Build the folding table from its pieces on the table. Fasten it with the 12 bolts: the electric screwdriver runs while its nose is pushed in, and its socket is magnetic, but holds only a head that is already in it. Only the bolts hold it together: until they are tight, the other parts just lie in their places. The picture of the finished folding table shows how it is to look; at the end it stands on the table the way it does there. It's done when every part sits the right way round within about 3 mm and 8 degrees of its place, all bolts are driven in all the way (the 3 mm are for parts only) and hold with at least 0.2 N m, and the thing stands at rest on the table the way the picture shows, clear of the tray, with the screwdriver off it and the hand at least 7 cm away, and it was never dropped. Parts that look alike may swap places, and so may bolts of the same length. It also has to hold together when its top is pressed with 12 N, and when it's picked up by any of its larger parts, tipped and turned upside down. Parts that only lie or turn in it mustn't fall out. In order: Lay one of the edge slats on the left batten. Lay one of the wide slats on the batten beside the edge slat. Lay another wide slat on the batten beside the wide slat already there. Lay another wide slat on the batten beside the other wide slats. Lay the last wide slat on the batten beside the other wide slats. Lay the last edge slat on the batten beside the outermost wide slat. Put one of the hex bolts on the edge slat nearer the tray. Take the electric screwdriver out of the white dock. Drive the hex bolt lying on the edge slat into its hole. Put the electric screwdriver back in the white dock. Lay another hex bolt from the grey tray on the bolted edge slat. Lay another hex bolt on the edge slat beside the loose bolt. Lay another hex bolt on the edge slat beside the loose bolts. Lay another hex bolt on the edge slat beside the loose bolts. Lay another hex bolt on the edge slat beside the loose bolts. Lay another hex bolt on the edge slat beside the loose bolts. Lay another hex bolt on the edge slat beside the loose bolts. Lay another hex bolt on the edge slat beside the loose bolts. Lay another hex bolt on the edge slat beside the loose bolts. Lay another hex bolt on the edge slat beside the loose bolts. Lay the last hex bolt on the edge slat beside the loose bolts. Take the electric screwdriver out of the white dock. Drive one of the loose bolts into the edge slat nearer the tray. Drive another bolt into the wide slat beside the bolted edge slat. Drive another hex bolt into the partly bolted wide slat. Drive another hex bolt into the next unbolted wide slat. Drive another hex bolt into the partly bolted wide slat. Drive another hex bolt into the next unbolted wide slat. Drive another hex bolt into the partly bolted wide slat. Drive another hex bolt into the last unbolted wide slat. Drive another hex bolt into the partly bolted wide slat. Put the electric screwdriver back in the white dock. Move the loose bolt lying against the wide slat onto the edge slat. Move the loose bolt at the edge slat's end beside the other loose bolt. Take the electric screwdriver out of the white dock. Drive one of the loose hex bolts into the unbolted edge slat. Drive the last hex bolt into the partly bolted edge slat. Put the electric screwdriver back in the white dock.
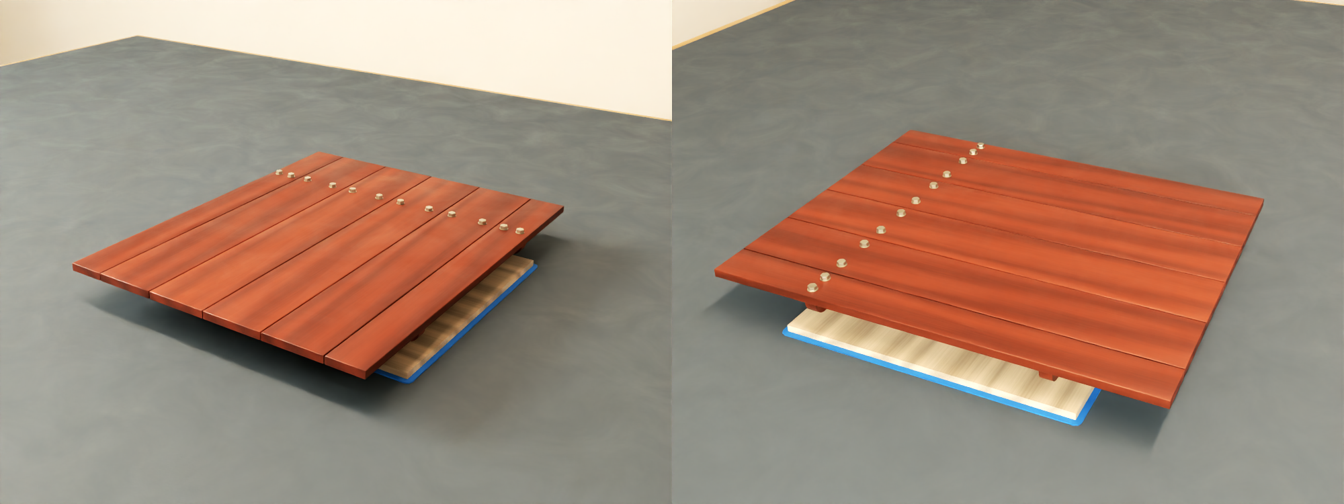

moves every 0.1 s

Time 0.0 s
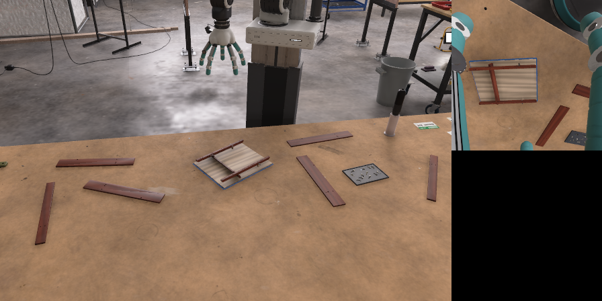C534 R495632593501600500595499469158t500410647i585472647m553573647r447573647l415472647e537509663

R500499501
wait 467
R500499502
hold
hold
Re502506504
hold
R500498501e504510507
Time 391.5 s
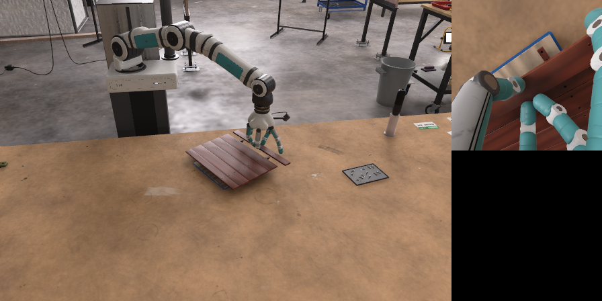C534 R532699550499600500422499437017t500483647i589471645m508514646r492514646l412471645e453607606

R486506528497500502500
R485508527498500502500
R490512518499500502500
R496514507
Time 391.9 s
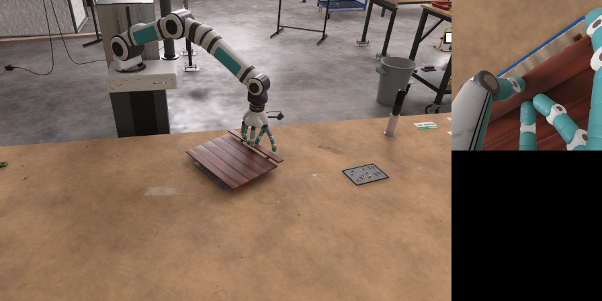C534 R527703559497600497422495437017t500483647i589471645m508514646r492514646l412471645e452597611

R499512502
R499506501
hold
R499499501
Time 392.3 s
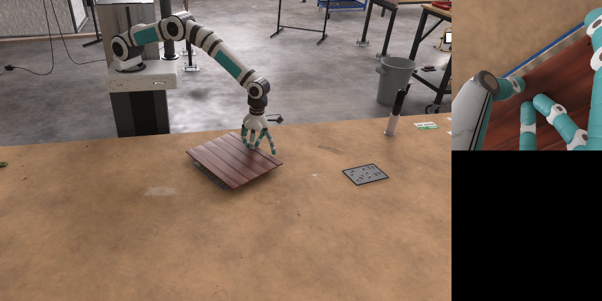C534 R527706559496600497422495437017t500483647i589471645m508514646r492514646l412471645e452599611

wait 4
Rt500508496r501495497l499500500
Rt500499498i507498496m503500499r496502499l492498496
Rt500484500i513496492m512512501r488512501l487496492
Rt500477500i518494489m516519500r485518501l483495490
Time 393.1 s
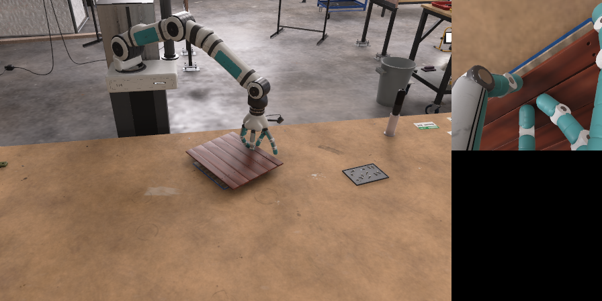C534 R527706559496600497422495437034t500474646i598468640m514520646r485520646l402468640e453599611

Rt500479501i515495490m514518501r487517501l484495489
Ri510497492l488496491
Ri506498495
hold
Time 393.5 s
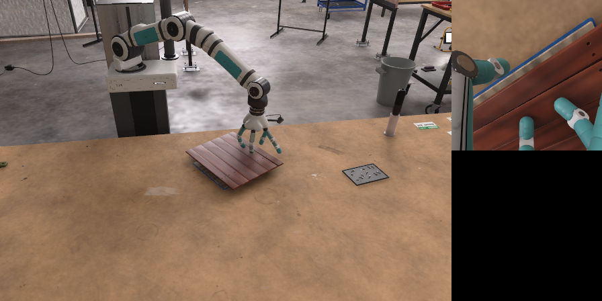C534 R527706559496600497422495437067t500458647i612464629m525534647r475534647l389464631e453599611

hold
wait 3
R498499500499500500500
R497499499498500502500
R496500498496500505500
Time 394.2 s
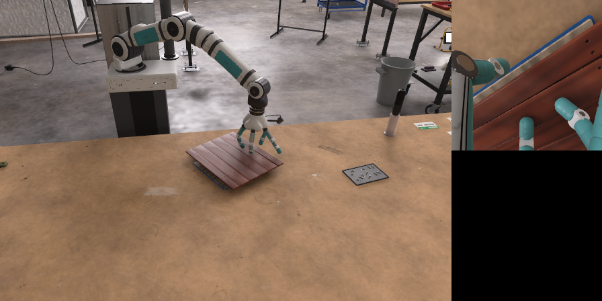C534 R527706558494600495422492438068t500458647i613463629m525534647r475534647l389464631e453599611

R494501497495500506500
R493501497496500505500
R494500497
R495499498
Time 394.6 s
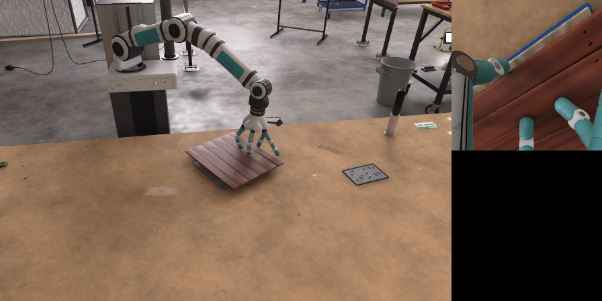C534 R525707556489599491423485438068t500458647i613463629m525534647r475534647l389464631e454601611

R495499498
R496498498
R499498500
R502497502
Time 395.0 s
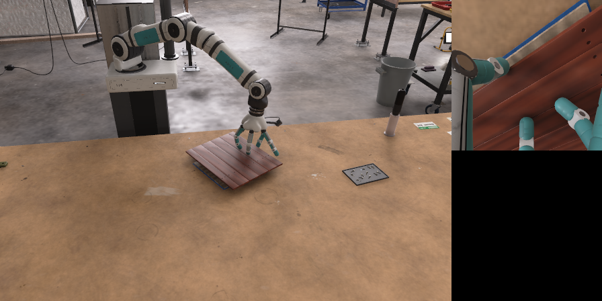C534 R524707556489599491423485438068t500458647i613463629m525534647r475534647l389464631e453600611

R503492504
R504485505
R509479508501500498500
R516475513503500495500
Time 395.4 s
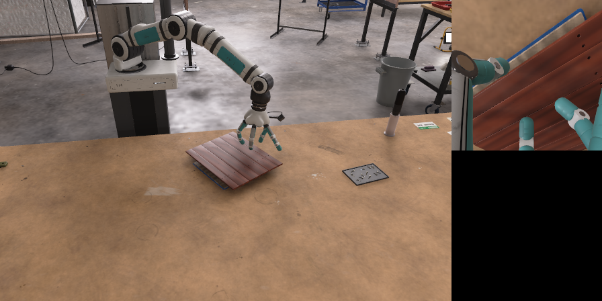C534 R528700558491599492423487438068t500458647i613463629m525534647r475534647l389464631e453598612

R524470517505500493500
R526468518506500493500
R521473514505500494500
R513480509504500496500
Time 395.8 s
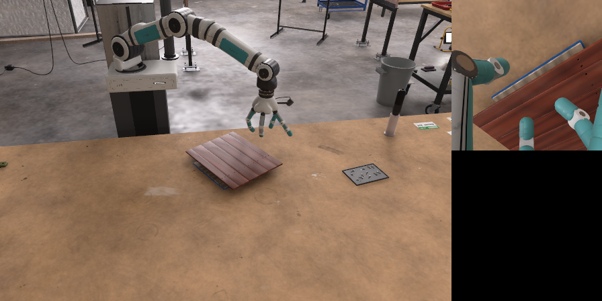C534 R538689565499600499422499437068t500458647i613463629m525534647r475534647l389464631e454596615

R505489505
hold
R499499501
hold
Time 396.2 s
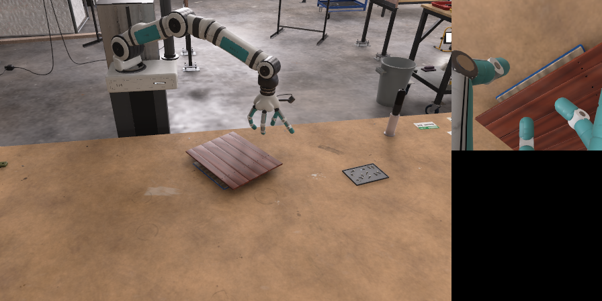C534 R539687565500600500422500437068t500458647i613463629m525534647r475534647l389464631e454596615

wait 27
R498499501
R494504498499500501500
R488510494497500502500
R480520489496500505500
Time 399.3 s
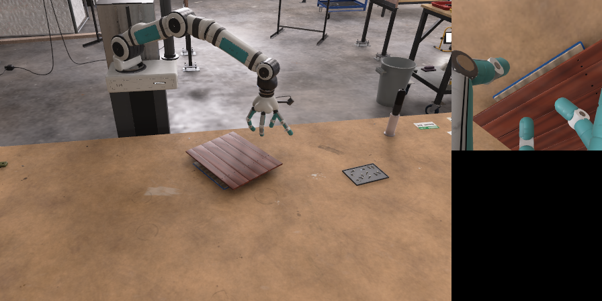C534 R537690564499600499422498437068t500458647i613463629m525534647r475534647l389464631e453596614

R474525485495500506500
R474527485495500506500
R478523487495500505500
R486519493496500504500
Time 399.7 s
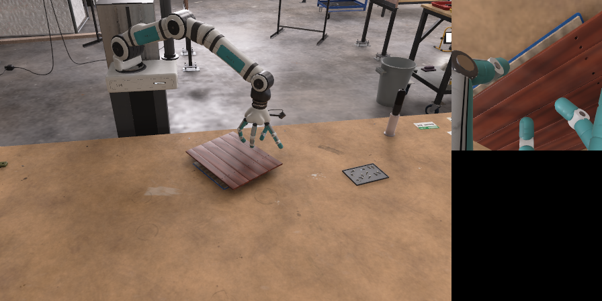C534 R527701557490599492423487438068t500458647i613463629m525534647r475534647l389464631e453598612

R493516497
R497510499
R496506499
R495503499
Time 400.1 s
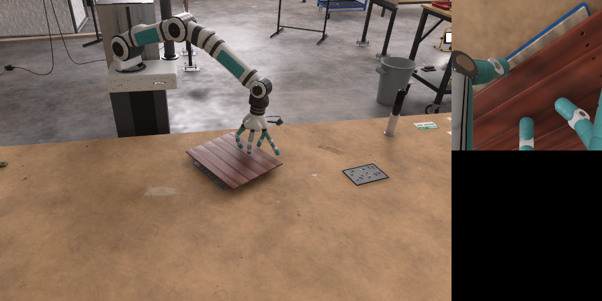C534 R525706556489599490423485438068t500458647i613463629m525534647r475534647l389464631e454600611

R495501499
R496499499
R496499499
R499499501
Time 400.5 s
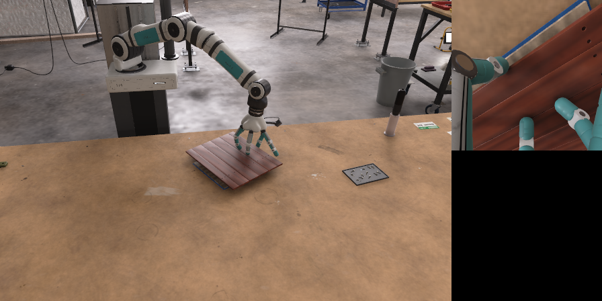C534 R523707555489599490423485438069t500456647i613463629m525534647r475534647l389464631e453600611

R502497503t500502499
R503492504t500503499
R503486503
R509479506502500497500t500500501
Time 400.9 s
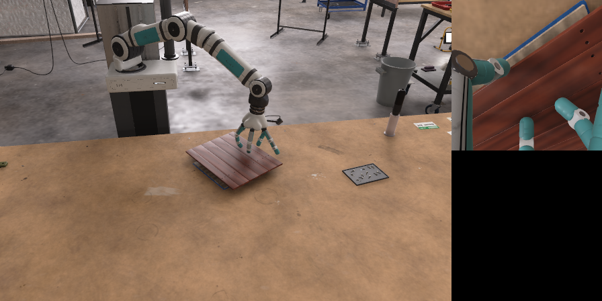C534 R525704556489599490423485438067t500459646i613463629m525534647r475534647l389464631e453599612

R516474511504500495500t500499500
R522470515505500494500
R525470517505500494500
R521473515505500494500
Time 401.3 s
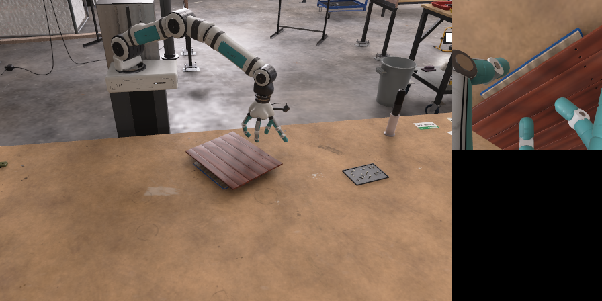C534 R534693562496600496422495438068t500458646i613463629m525534647r475534647l389464631e453597614

R514480511504500495500
R506489505
R502496502
hold
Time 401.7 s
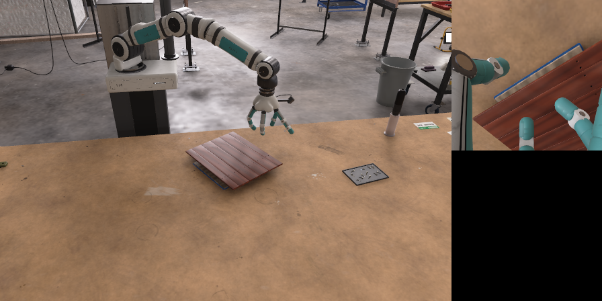C534 R538688565501600500422500437068t500458646i613463629m525534647r475534647l389464631e453596614

hold
hold
R498498501
hold
hold
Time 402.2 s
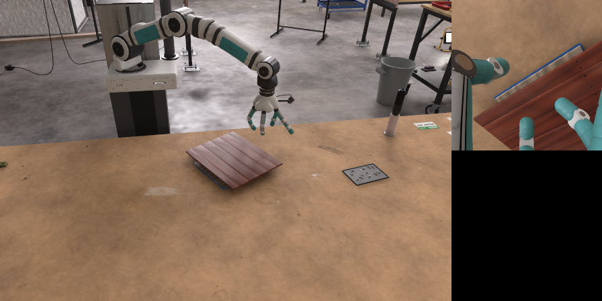C534 R538688565501600500422500437068t500458646i613463629m525534647r475534647l389464631e453596614

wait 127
R496498501500499500500
R488495501500497500500
R478490501500494500500
R466485502500491500500
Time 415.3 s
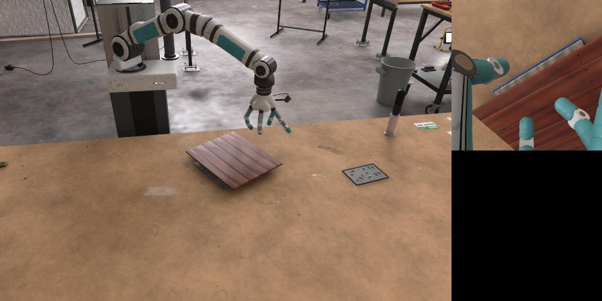C534 R534686565501600500425500434068t500458646i613463629m525534647r475534647l389464631e450590615

R456482502500488500500
R451481502500486500500
R451481501500486500500
R451482502500486500500
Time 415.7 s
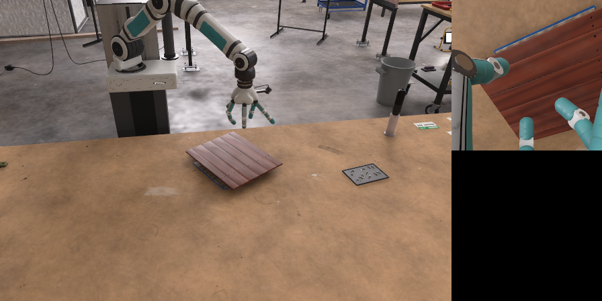C534 R515679565501600500439501421068t500458646i613463629m525534647r475534647l389464631e438573618

R451482502500486501500
R450480502501486501500
R449478501501486501500
R448478500500486501500
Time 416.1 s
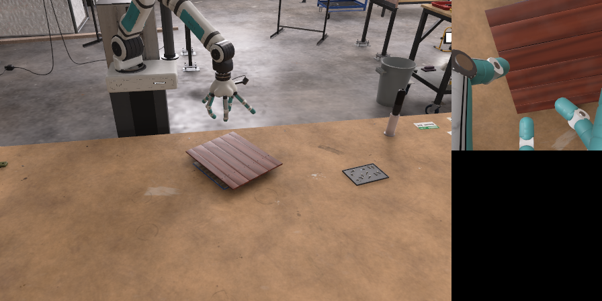C534 R494671565502600500457501410068t500458646i613463629m525534647r475534647l389464631e423560623

R449479500500485501500
R450480501500486501500
R450480502500486501500
R450480503500486501500
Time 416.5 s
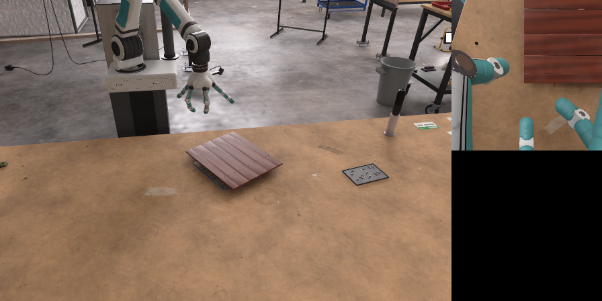C534 R472663565501600500477500403068t500458646i613463629m525534647r475534647l389464631e409552630

R450479503500486501500
R450479503500486501500
R450480503501486500500
R451481502501486500500
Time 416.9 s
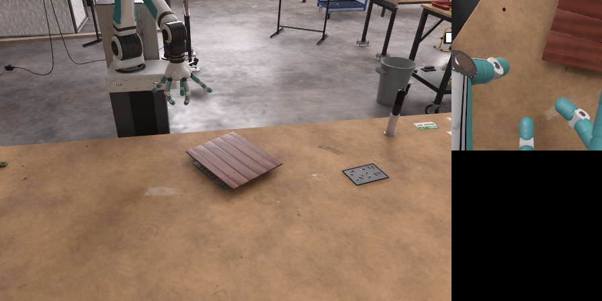C534 R451655566502600500498500400068t500458646i613463629m525534647r475534647l389464631e396547639

R456483501500487501500
R466487501500491501500
R477491501500494501500
R488495500
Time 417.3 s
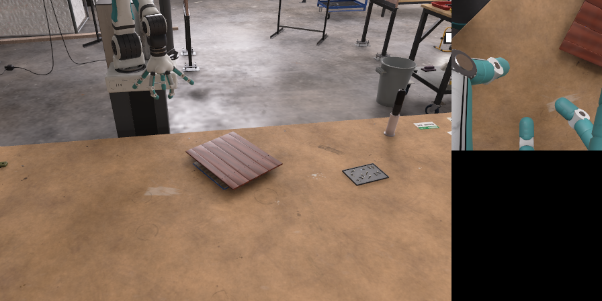C534 R437649567502600500513500401068t500458646i613463629m525534647r475534647l389464631e389545647

hold
R499499500
hold
hold
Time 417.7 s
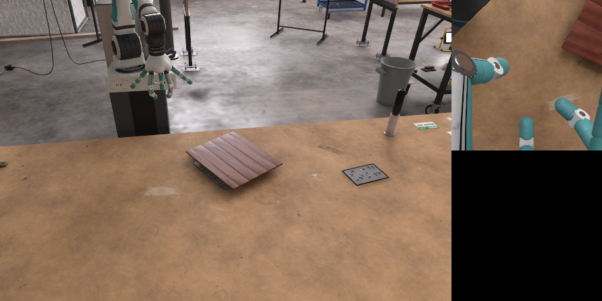C534 R436649566501600500513500401068t500458646i613463629m525534647r475534647l389464631e389545647

hold
B500503500
B500506500
B500510500
B500514500
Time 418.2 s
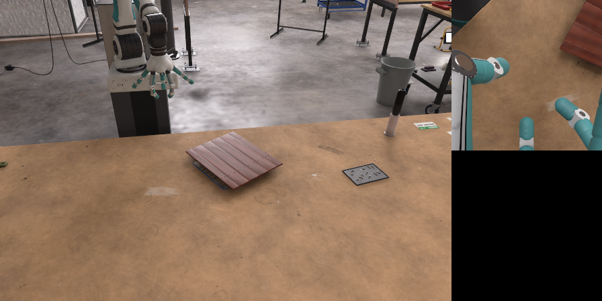C534 R438649567501600500513500401068t500458646i613463629m525534647r475534647l389464631e391545647

B500518500
B500521500
B500525500
B500528501
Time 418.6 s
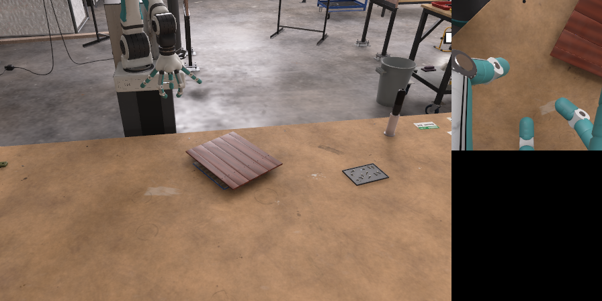C534 R447649568501600500513500401068t500458646i613463629m525534647r475534647l389464631e400545648

B500532501
B500535500
B500539500
B500542500
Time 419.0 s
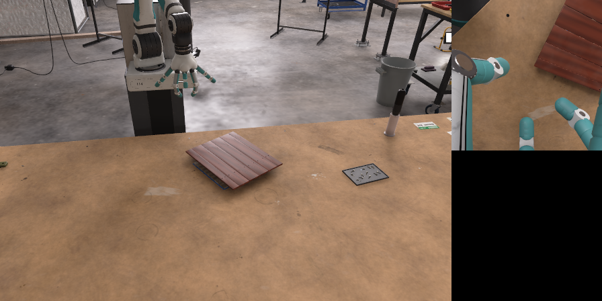C534 R461649570501600500513500401068t500458646i613463629m525534647r475534647l389464631e414545650

B500544500
B500547501
B500550501
B500553500
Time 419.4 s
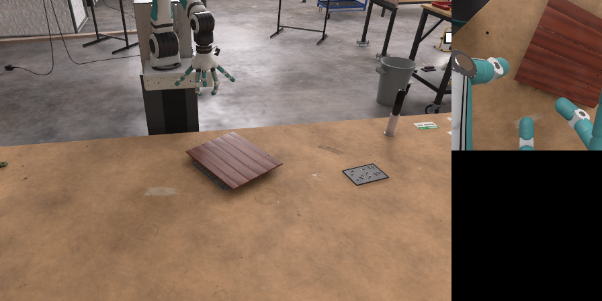C534 R481649573501600500514500401068t500458646i613463629m525534647r475534647l389464631e434545653

B500555500
B500558501
B500560501
B500562501
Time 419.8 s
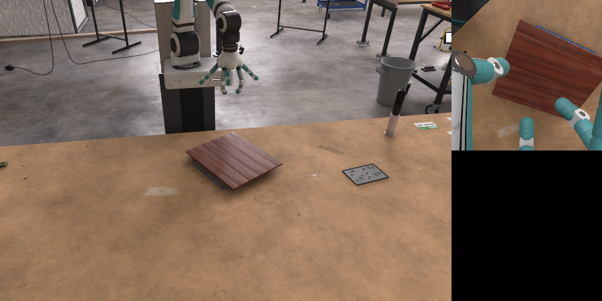C534 R506649577501600500514500401068t500458646i613463629m525534647r475534647l389464631e458545657

B500563500
B500565500
B500567501
B500568501
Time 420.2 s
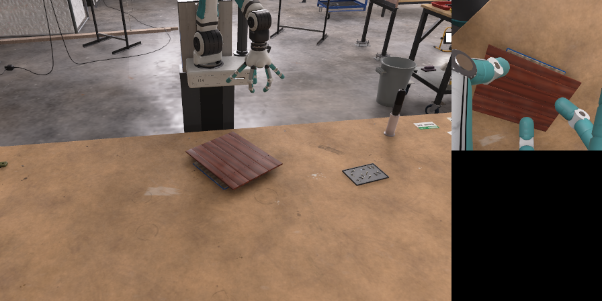C534 R533649581501600500514500401068t500458646i613463629m525534647r475534647l389464631e486545661

B500569501
B500570500
B500571500
B500571501
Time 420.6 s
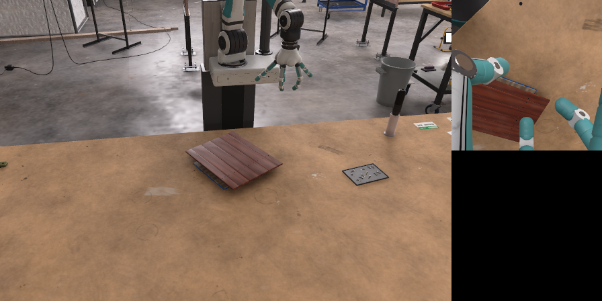C534 R563649585501600500514500401068t500458646i613463629m525534647r475534647l389464631e515545665

B500571501
B500571501
B500571501
B500571501
